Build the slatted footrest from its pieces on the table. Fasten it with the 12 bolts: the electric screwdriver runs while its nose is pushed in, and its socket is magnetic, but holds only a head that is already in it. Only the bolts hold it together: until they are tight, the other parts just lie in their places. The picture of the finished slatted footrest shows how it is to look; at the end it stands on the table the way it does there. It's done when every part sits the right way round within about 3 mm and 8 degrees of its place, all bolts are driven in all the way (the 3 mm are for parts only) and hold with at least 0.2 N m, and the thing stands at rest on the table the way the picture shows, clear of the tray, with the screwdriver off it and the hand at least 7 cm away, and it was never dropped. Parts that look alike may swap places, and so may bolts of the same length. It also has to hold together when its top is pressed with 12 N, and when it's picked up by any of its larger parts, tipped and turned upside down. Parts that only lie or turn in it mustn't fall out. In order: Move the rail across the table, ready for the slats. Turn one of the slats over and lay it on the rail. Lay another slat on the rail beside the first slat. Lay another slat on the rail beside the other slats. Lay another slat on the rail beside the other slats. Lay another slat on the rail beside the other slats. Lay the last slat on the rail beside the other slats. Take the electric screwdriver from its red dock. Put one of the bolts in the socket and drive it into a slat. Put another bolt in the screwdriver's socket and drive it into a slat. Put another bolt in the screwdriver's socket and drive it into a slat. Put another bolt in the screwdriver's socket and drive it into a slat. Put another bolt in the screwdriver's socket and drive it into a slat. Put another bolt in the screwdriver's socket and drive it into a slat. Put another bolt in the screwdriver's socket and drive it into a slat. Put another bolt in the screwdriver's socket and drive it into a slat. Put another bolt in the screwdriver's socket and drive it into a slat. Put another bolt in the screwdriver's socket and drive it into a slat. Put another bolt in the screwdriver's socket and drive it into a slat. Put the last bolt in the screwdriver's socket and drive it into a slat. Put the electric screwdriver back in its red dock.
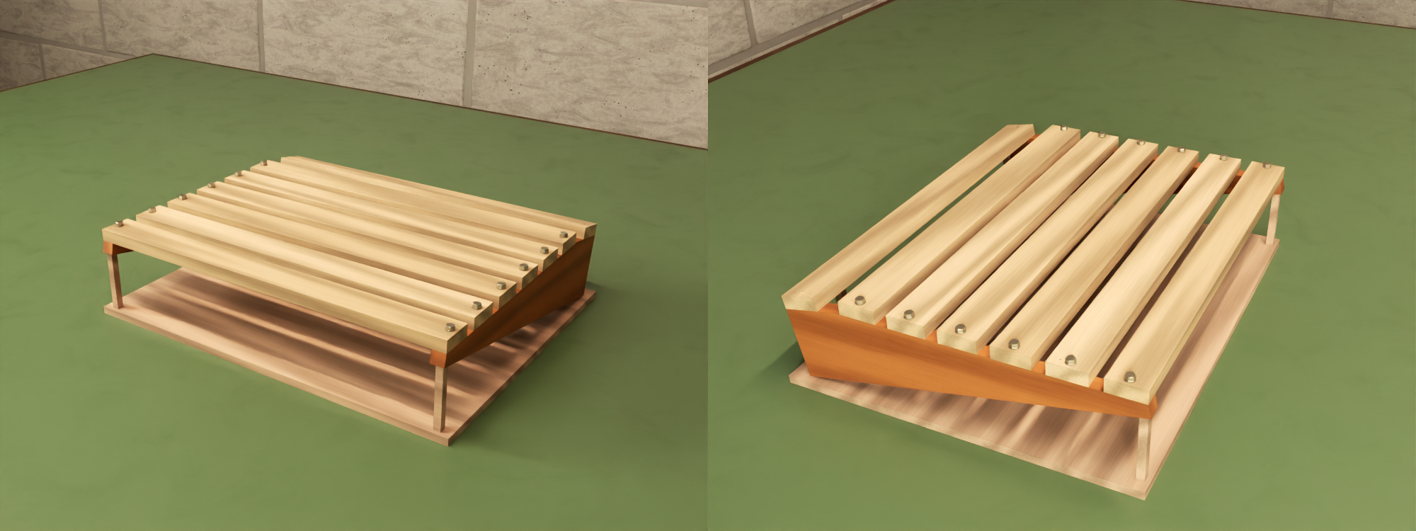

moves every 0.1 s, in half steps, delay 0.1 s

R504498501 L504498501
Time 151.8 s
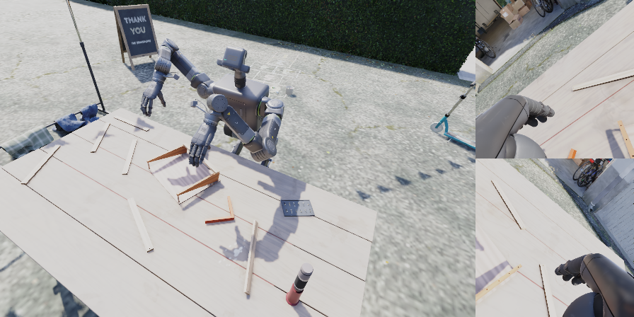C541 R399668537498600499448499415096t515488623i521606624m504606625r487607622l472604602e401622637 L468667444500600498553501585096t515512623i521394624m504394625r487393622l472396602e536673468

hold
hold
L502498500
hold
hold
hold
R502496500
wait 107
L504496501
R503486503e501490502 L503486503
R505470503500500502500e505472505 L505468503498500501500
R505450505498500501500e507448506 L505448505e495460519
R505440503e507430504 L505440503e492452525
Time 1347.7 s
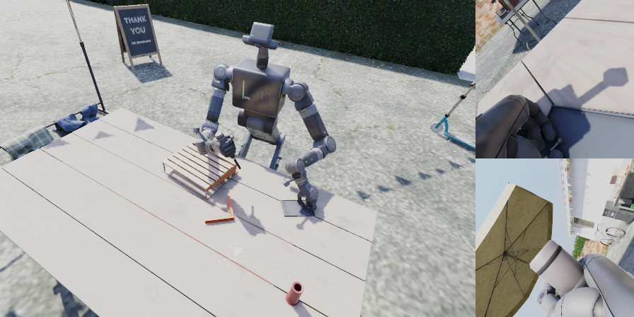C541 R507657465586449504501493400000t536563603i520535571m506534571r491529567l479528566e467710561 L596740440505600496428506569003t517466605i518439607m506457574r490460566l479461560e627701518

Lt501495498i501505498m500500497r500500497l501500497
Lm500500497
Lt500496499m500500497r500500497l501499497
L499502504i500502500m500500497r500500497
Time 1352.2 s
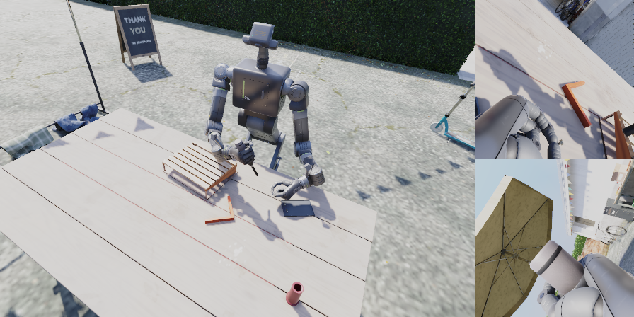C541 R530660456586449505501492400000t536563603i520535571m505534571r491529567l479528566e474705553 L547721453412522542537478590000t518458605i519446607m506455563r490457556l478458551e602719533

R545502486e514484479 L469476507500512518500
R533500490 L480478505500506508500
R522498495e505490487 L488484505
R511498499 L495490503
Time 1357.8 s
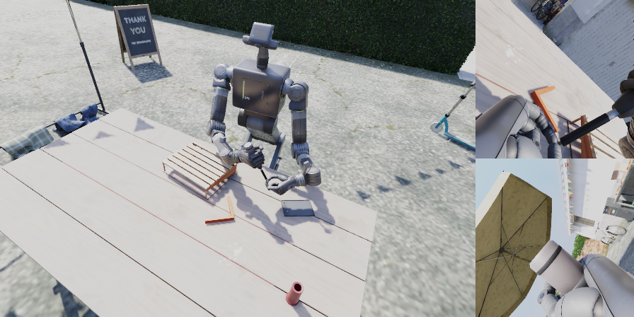C541 R538661453586449504501492400000t536563603i519535571m506534571r491529567l479528566e477702549 L541710453413514547544481588000t517459606i519446607m506455563r490457556l478458551e599718529

L493488502
L493486502t503486491i503514490r499500499
L493486502m500499499
Rl499511482 L493486502
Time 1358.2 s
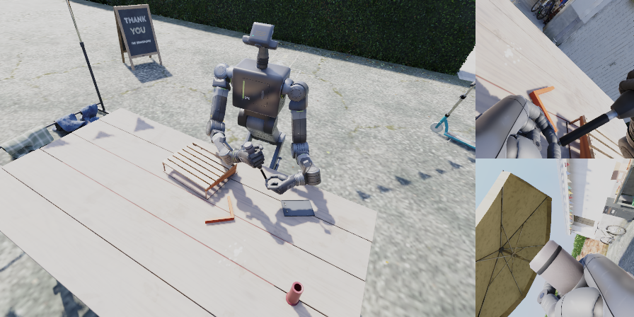C541 R537661453586450504501492400000t536563603i520535571m506534571r491529567l479528566e476702549 L540709453413515547544481588000t517458606i519446608m506455563r490457556l478458551e599718529

hold
Lr500499500
hold
R501502504 L496490501
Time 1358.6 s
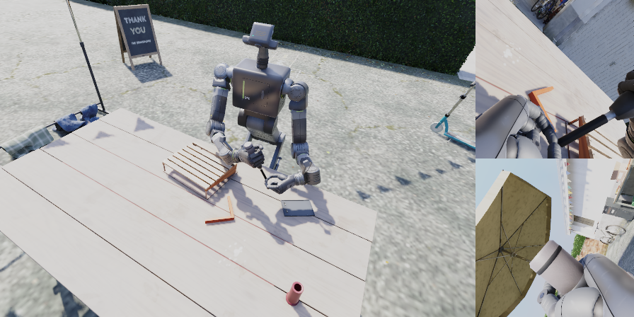C541 R537661453586450504501492400000t536563603i520535571m506534571r491529567l479528566e476702549 L540708453413514547544481588000t518458606i519446607m506455563r490457556l478458551e599718528

hold
Rl500511481 L495488503
hold
hold
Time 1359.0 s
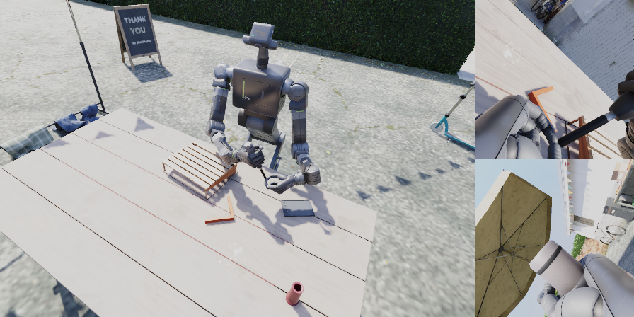C541 R537661453587450505501492400000t536563603i520535571m506534571r491529567l479528566e476702549 L540708453413515547544481588000t517458606i519446607m506455563r490457556l478458551e599718528

Rm499509487
hold
hold
Rl499510481
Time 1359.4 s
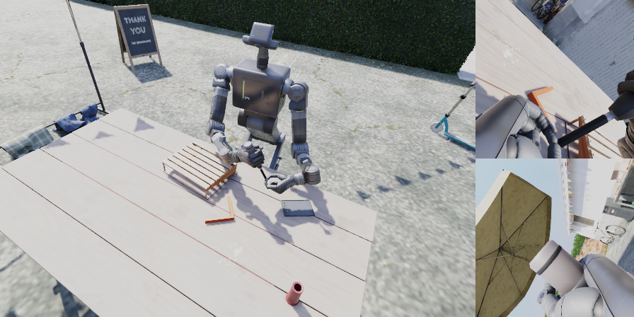C541 R537661453587450505501492400000t536563603i520535571m505534571r491529567l479528566e476702549 L540708453413515547544481588000t517458606i519446607m506455563r490457556l478458551e598718528

hold
Le536492497
hold
hold
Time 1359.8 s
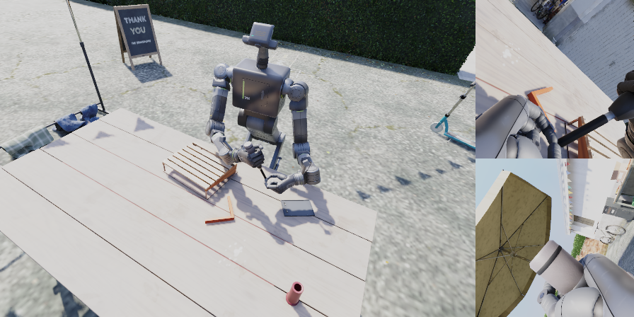C541 R537660453587450505501492400000t536563603i520535571m505534571r491529567l479528566e476702549 L540708453413515547544481588000t517458606i519446607m506455563r490457556l478458551e603717528

hold
hold
hold
hold
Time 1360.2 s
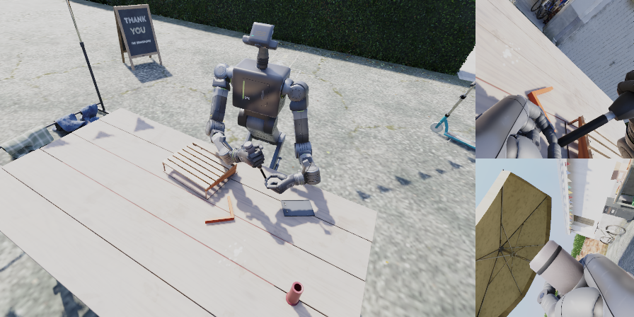C541 R537660453587450505501492400000t536563603i520535571m505534571r491529567l479528566e475702549 L540708453413515547544481588000t517458606i519446607m506455563r490457556l478458551e603717528

hold
L498492501
Rr499513485 L500494502
Rm500510488 L500496502
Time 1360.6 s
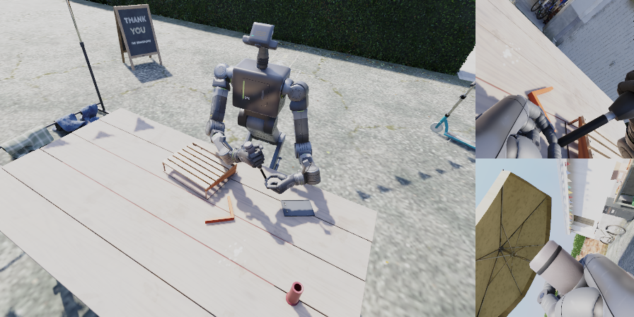C541 R537661453587450505501492400000t536563603i520535571m505534571r491529567l479528566e476702549 L540708453413514547544481588000t517458606i519446607m506455563r490457556l478458551e603717528

Rl500511481 L503498503
L503500503
L503500503i503513491
L501500502t501493496i501507496
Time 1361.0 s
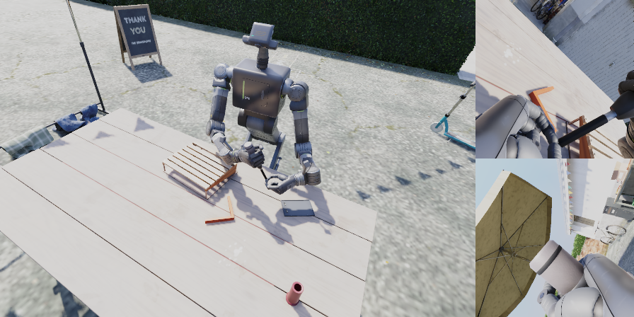C541 R538661453586450505501492400000t536563603i520535571m505534571r491529567l479528566e476702549 L541709453413514547544481588000t517458606i519446607m506455563r490457556l478458551e603717528

Lt500501500i501500500
Li500499500
Lt500502500i500498500
Lt500503500i499497500
Rm500509487 Lt500504500i500496500
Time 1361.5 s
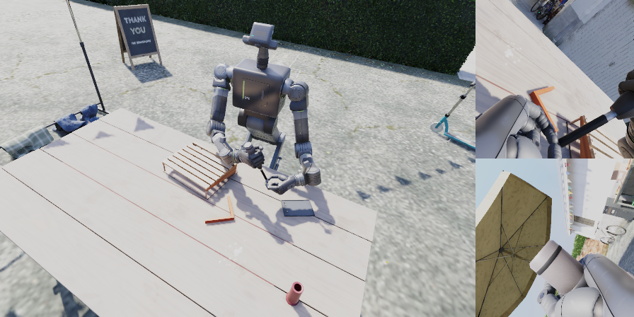C541 R538661453586449504501492400000t536563603i520535571m505534571r491529567l479528566e476702549 L541709453413514547544481588000t517459606i519446607m506455562r490457556l478458551e603717529

Lt500506500i499493500m500501505r500500503l500500502
Lt500505500i499493500m500501506r500502506l500501503
Rr498513485 Lt500504500i499495501m500500506r500501504l500501503
Li500499500m500500506r500502505l501502506
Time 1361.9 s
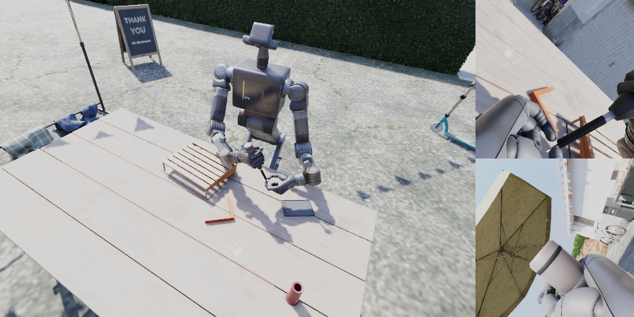C541 R538662453586450504501492400000t536563603i520535571m506534571r491529567l479528566e476702549 L541709453413514547544482588003t517465606i518439607m506456566r490457559l478458553e603717529

L501498502i500501500m500501505r500501504
L504498501i500502500r500502503
L513498497m500500502r500500502
R499494504e490494498 L523500491m500500502r500500502l500500501
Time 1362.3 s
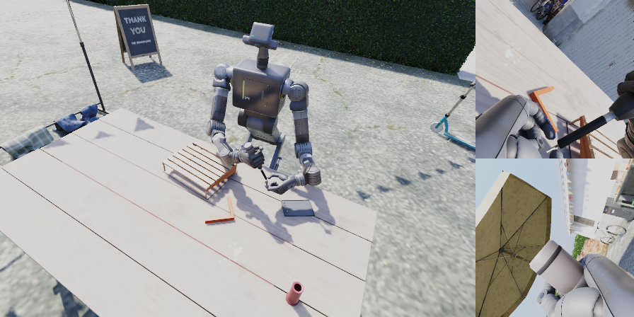C541 R538662453586449504501492400000t536563603i520535571m506534571r491529567l479528566e477702549 L541709453413514547544481588005t517467606i518438608m506457573r490460564l479461559e604717528

R489494512500500502500e473496501 L521500489498502500500
R474494520499500506500e452500509 L510498492497504497500
R452496533498502508500l499510481 L484496504495506497500
R433496547500502510500 L456494520491510494500
